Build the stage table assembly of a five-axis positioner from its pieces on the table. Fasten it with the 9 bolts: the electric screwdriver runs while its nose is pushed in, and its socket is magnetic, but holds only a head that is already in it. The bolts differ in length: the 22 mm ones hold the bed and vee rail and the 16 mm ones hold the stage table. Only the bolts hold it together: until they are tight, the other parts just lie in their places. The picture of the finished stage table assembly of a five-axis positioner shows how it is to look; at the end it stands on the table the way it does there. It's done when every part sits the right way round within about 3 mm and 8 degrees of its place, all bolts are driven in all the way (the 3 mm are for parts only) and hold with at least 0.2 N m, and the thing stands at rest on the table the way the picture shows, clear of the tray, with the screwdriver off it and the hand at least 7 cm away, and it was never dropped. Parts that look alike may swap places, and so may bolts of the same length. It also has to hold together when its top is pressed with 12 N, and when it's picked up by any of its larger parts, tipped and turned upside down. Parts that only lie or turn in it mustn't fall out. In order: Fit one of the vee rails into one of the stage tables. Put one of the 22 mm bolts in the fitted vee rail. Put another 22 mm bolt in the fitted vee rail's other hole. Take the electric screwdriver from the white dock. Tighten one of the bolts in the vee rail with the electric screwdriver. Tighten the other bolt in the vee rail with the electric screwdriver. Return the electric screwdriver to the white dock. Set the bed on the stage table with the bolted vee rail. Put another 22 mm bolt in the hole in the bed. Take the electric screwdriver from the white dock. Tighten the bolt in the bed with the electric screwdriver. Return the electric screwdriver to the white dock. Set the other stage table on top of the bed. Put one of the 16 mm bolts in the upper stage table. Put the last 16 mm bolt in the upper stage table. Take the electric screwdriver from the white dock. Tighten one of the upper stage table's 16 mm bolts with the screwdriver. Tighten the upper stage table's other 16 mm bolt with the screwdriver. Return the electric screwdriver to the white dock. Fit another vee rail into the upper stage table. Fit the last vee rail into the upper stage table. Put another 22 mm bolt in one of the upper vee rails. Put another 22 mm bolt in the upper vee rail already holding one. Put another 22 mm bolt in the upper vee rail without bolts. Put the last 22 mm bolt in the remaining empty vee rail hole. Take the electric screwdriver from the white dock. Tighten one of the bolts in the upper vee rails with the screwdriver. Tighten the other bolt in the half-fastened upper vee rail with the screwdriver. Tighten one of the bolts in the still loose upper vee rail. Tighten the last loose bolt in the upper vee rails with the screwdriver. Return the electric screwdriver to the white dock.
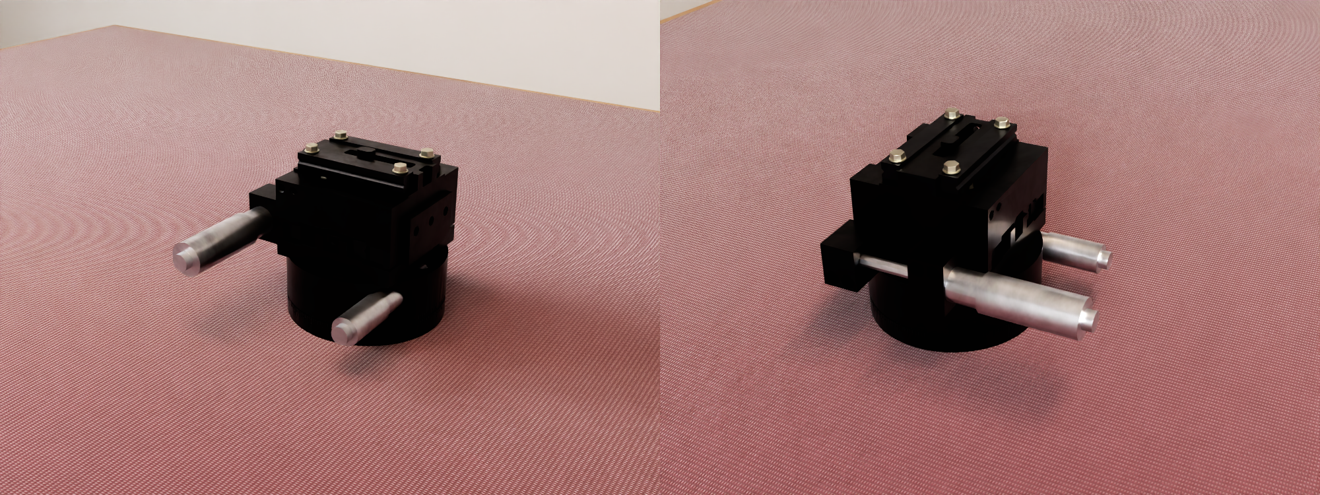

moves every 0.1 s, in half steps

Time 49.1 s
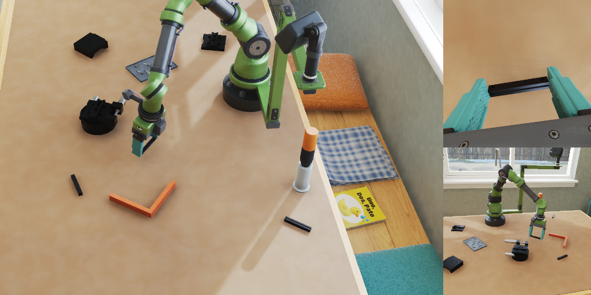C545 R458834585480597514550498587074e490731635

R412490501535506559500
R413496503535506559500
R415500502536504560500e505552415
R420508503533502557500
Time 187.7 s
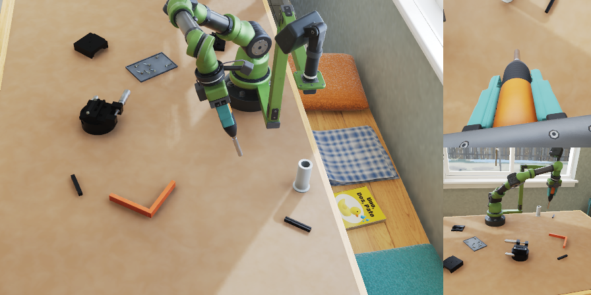C545 R519777550531595500516494401036e484743624

R595526506509502492500e503518472
R588532509507502493500
R580534511506502494500
R563530511504502495500
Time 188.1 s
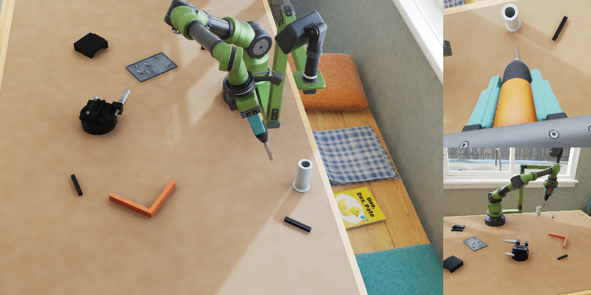C545 R538783552536593504514499401036e485746618

R542524508e496518486
R535516505
R548506507
R559498509
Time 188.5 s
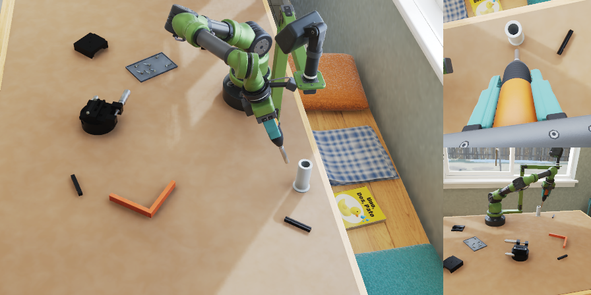C545 R548787553537593505513500401036e485748615

R562496509e519498478
R549498508
R531498506
R514498503
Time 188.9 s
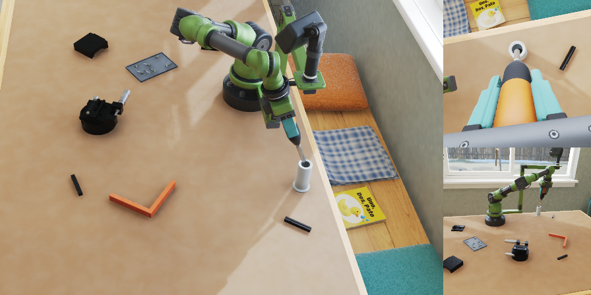C545 R558787555537593505513500401036e489748611

hold
hold
R500498500
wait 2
Re497512492
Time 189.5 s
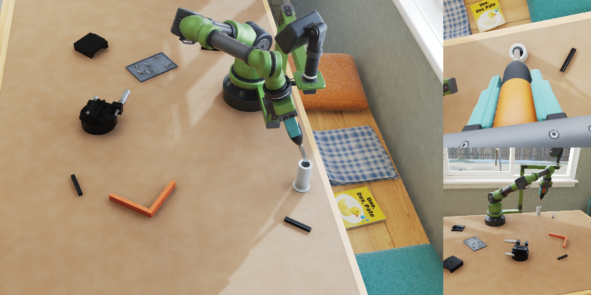C545 R559787555537593505513500401036e489748611

Re493526486
Re493530483
hold
R500498500502500499500
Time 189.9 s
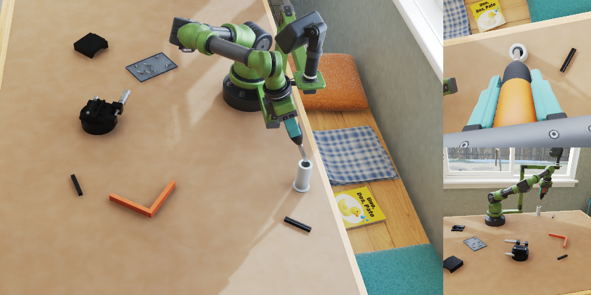C545 R559787555537593505514500401036e488753609

hold
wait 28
R500500500
R502516499498500501500
R506532498498500504500
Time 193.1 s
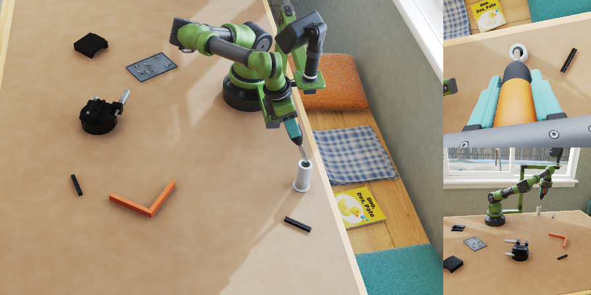C545 R559788555537593505514500401036e487753608

R512538499499500506500e501514487
R516536502500500507500
R516532502498500508500
R514528503499500510500
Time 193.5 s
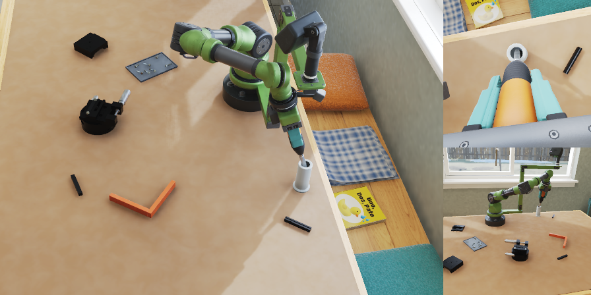C545 R562797555531595504513500401036e489755606

R513524501498500511500
R513522501498500511500
R512518499499500513500
R512514499497500514500
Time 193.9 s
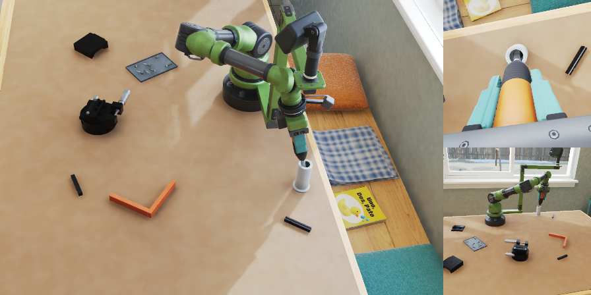C545 R565802556524597504514500401036e493753603

R511510502497502514500
R511510502498500516500e525490488
R514508503497500517500
R515508504497500517500
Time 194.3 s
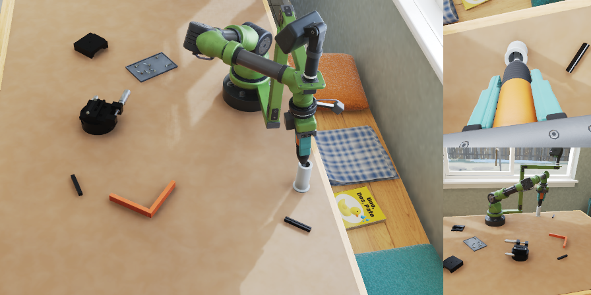C545 R568805556512599502513500401036e498751601

R515508504498500516500
R514504503498500516500
R510502501498500511500
R504500499499500506500
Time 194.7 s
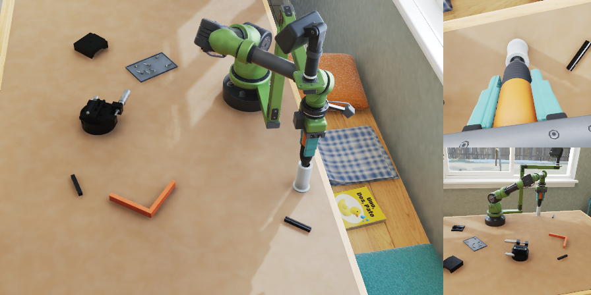C545 R571807557501600500513500401036e505747599

R503502501
R503504501
R500508500
R500508500
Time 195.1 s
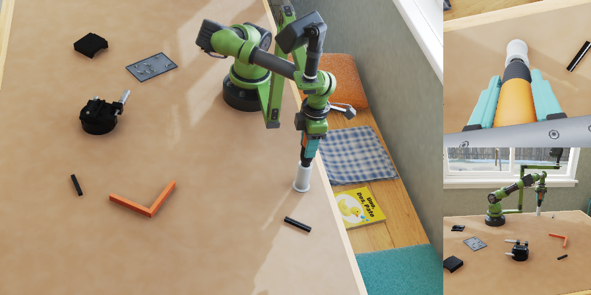C545 R571808557500600500513500401036e506748598

R500506500
R500506500
R500504500
hold
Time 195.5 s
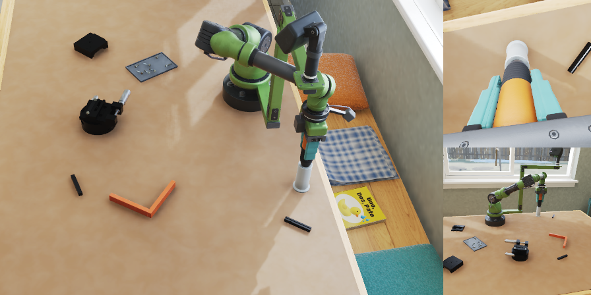C545 R571810556500600500513500401036e505748598

R498500501
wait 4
R498502501501500502524
hold
hold
hold
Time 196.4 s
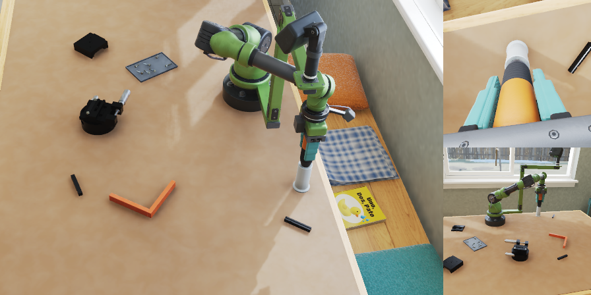C545 R571810557500600500513500401048e505748598

hold
hold
R500498500
R497496499
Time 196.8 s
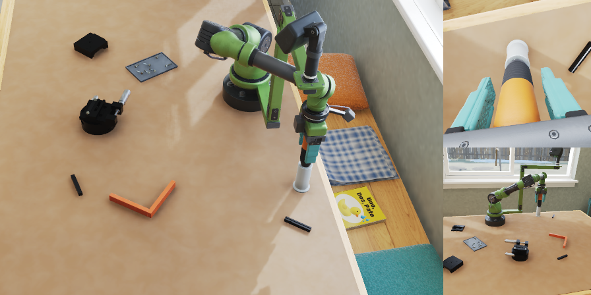C545 R571810557500600500513500401060e505748598

R492492498
R482490498
R468488495
R452490493e470500520
